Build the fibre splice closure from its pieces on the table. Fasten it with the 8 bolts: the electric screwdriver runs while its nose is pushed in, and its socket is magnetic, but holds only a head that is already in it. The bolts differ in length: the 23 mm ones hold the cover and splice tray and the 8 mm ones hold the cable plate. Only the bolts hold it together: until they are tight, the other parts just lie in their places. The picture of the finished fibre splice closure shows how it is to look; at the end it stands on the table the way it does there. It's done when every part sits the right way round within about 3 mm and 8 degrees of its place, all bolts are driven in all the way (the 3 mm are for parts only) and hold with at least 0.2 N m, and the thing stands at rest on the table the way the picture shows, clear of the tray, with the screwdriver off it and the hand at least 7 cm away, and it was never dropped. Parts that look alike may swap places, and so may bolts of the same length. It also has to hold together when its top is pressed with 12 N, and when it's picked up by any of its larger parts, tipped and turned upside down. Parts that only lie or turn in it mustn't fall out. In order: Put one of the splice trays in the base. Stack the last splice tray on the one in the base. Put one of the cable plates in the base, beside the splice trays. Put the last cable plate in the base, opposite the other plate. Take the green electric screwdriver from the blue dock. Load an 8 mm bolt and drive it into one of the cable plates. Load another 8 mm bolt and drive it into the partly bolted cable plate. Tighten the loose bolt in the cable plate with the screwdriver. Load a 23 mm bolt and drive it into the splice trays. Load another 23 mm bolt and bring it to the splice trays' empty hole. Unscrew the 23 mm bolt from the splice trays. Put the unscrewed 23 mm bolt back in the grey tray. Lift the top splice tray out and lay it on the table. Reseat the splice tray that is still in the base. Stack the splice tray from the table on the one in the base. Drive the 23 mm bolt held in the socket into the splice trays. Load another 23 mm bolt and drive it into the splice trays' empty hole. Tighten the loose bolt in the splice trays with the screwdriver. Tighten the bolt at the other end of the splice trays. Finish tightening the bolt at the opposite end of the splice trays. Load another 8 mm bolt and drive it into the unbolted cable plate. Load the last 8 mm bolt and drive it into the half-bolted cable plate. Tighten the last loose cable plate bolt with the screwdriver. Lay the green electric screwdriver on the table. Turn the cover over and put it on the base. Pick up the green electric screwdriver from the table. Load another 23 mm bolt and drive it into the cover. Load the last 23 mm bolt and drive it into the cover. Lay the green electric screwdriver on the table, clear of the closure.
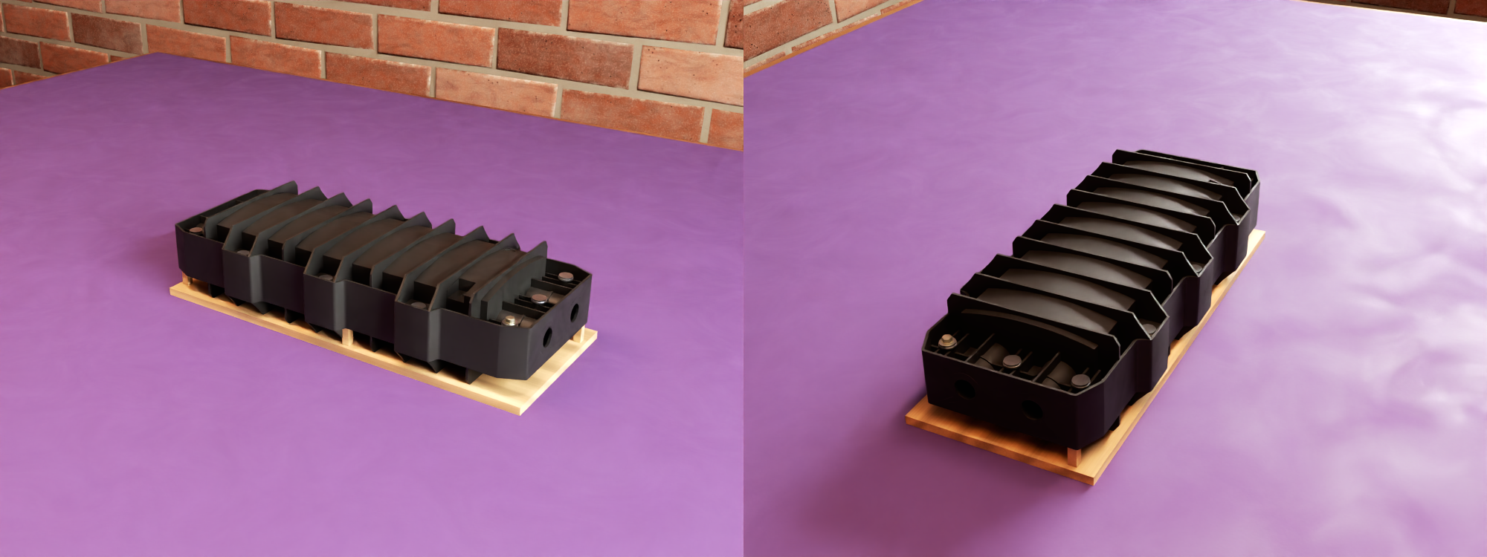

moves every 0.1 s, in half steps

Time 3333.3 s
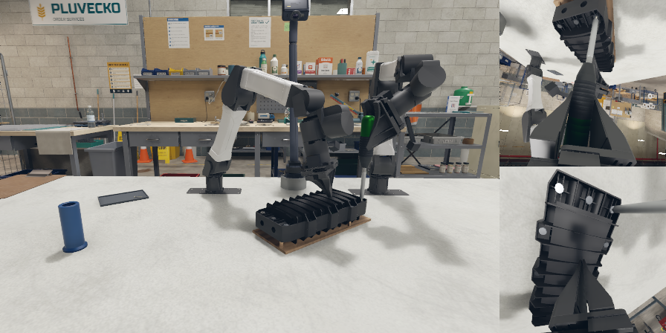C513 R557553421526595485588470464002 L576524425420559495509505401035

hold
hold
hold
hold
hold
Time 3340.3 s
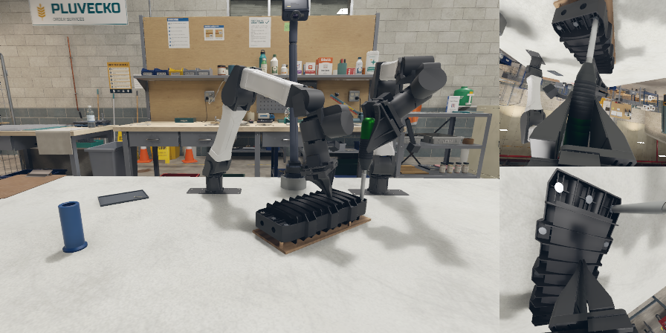C513 R557553421526595485588470464003 L576525425420560497509507401035

hold
hold
L512538498
hold
L514538498
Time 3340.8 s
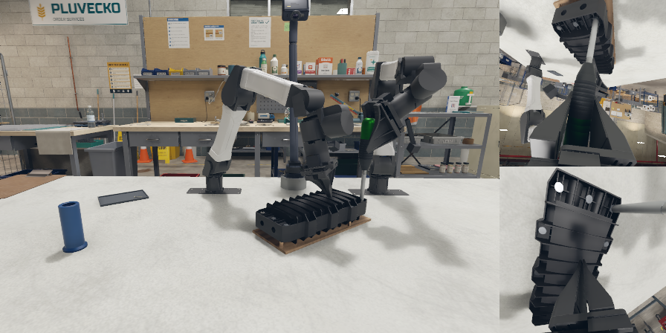C513 R557553421526595485588470464003 L576526424420560497509507401035

L514538498510498488500
hold
hold
hold
L512536500
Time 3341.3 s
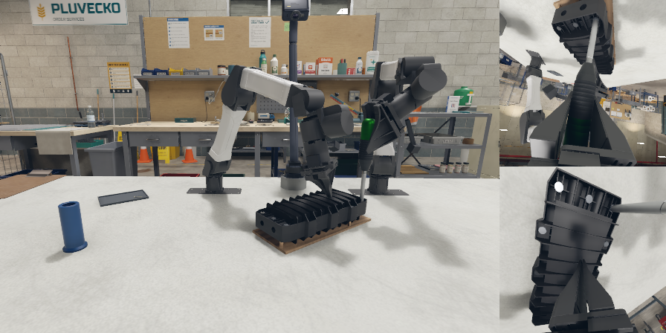C513 R556553421526595485588470464002 L577526424420560497509507401035

hold
hold
hold
hold
L512538500
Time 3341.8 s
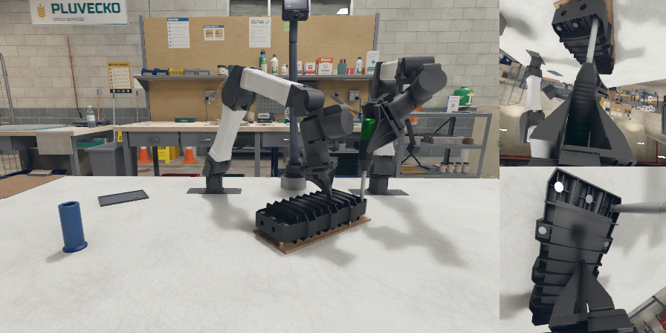C513 R556553421526595485588470464002 L576526424420560497509507401035

hold
hold
L512538500510500488500
hold
hold
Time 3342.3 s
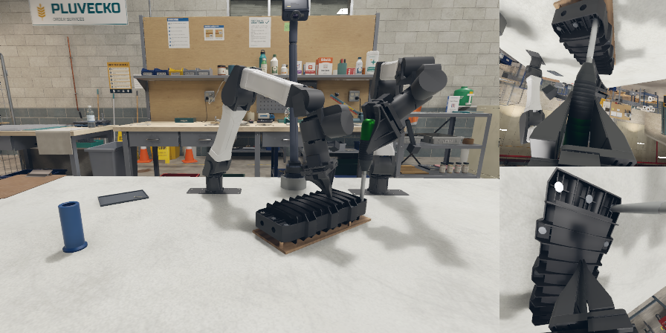C513 R556553421526595485588470464002 L576526424420560497509508401035

L512536500
L512536500
hold
L512536498
hold
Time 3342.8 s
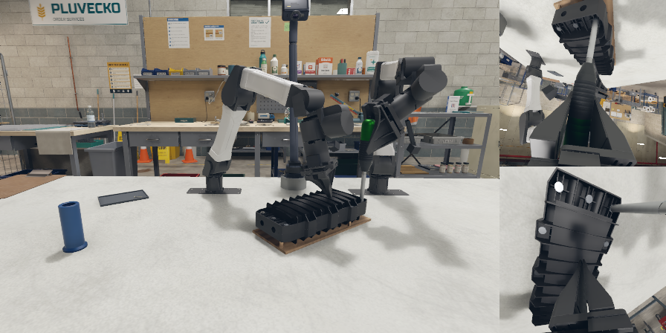C513 R556553421526595485588470464002 L576526424420560497509508401035

L512538498
hold
hold
hold
hold
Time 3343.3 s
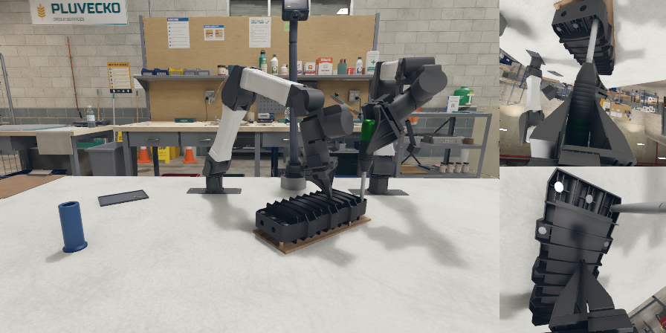C513 R556553421526595485588470464002 L576526424420560498509508401035

hold
hold
hold
hold
hold
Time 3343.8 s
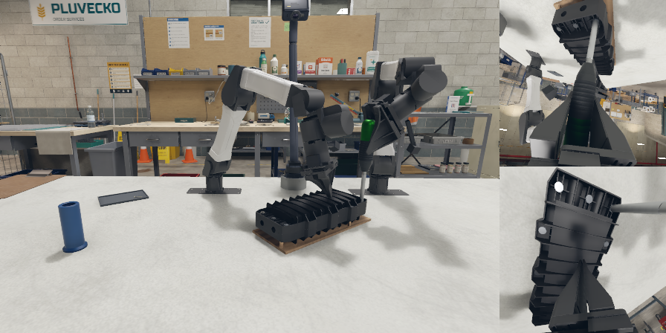C513 R556553421526595485588470464002 L576526424420560498509508401035

hold
hold
hold
hold
hold
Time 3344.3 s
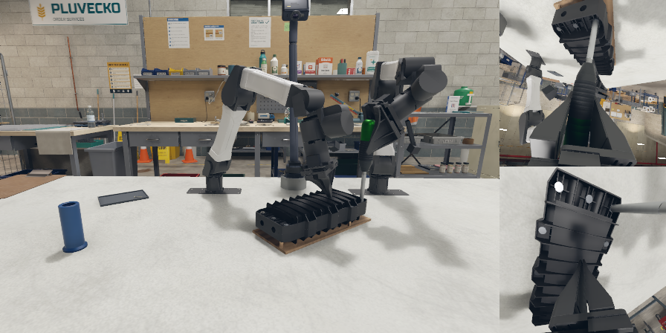C513 R556553421526595485588470464002 L576526424420560498509508401035

hold
hold
hold
hold
hold
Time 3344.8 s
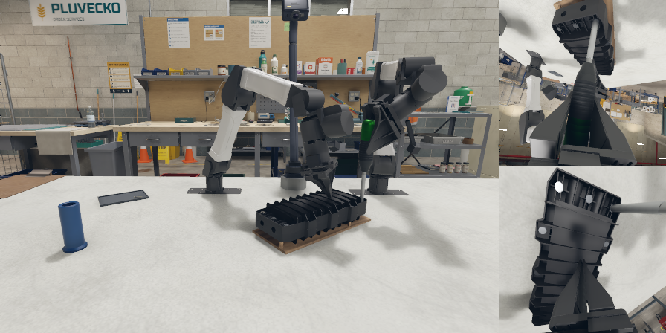C513 R556553421526595485588470464002 L576526424420560498509508401035

hold
hold
hold
hold
hold
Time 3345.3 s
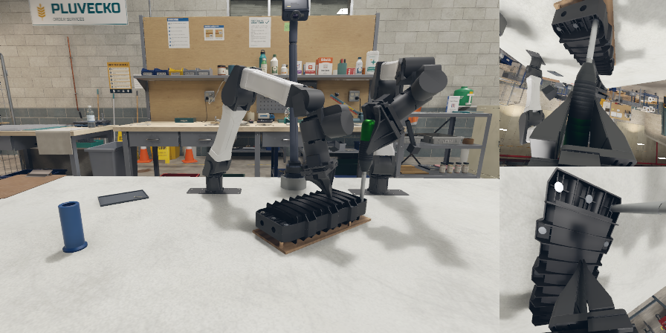C513 R556553421526595485588470464002 L576526424420560498509508401035

hold
hold
hold
hold
hold
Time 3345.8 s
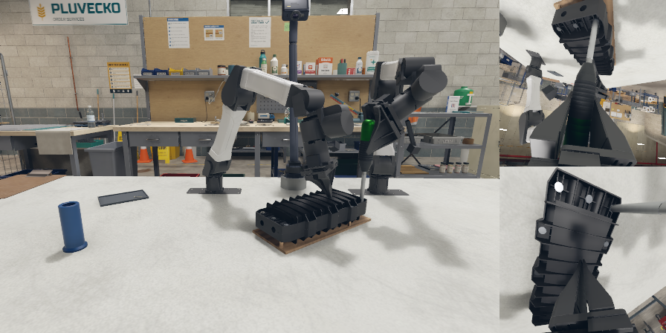C513 R556553421526595485588470464002 L576526424420560498509508401035

hold
hold
hold
hold
hold
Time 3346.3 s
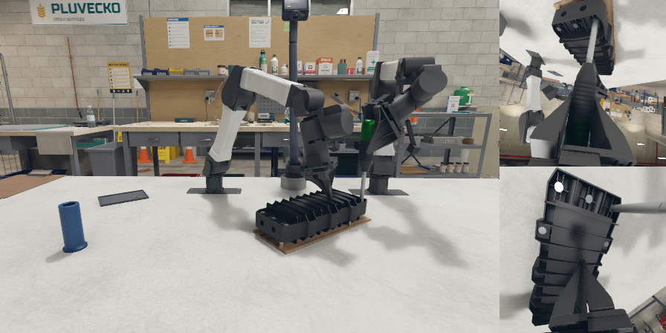C513 R556553421526595485588470464002 L576526424420560498509508401035

hold
hold
hold
hold
hold
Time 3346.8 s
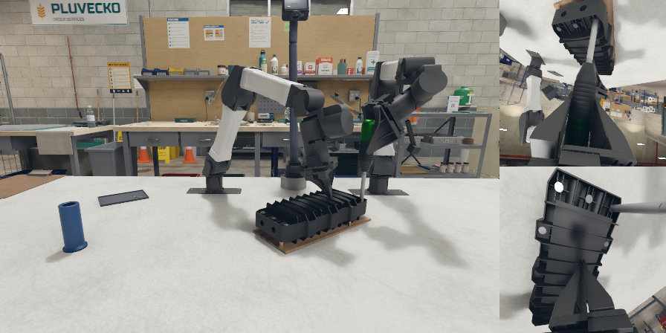C513 R556553421526595485588470464002 L576526424420560498509508401035

hold
hold
hold
hold
hold
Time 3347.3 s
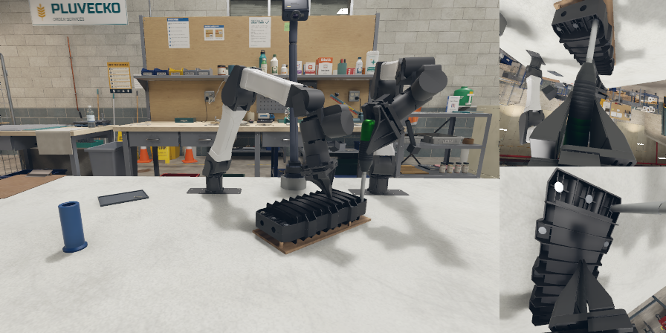C513 R556553421526595485588470464002 L576526424420560498509508401035

hold
hold
hold
L512536498
L508524498504500492500
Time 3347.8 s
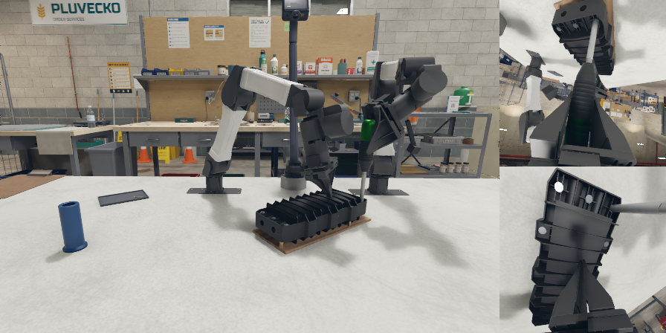C513 R557553421526595485588470464002 L576526424420560498509508401035

L502508496500500498500
L498490496494500502500
L494474498490502506500
L490460500484502510500
L486448500482504516500
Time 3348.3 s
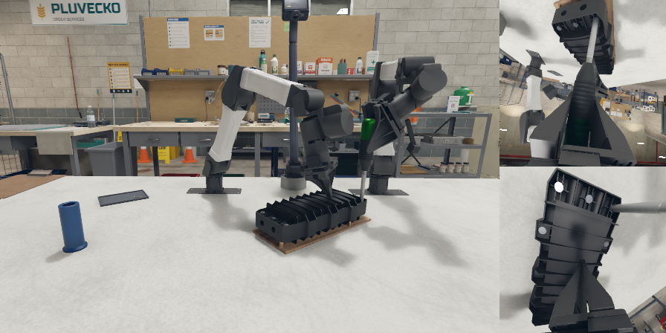C513 R557553421526595485588470464002 L576525424420560497509507401035

L482442498478506518500
L480432500476506520500
L480426502472506519500
L480420502470506521500
L484422504470506519500
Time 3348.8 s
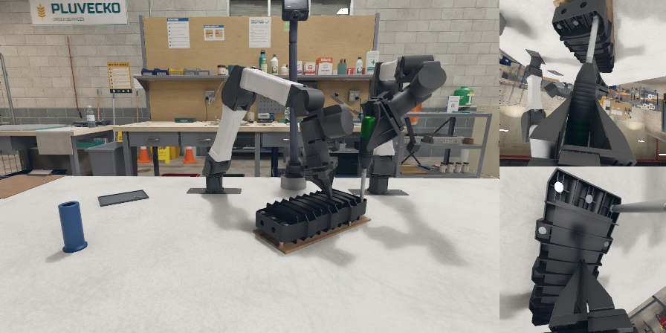C513 R557553421526595485588470464002 L576523425419559495509504400035

L486432504472504515500
L488440504474504512500
L490444504
L492448502478504510500
hold
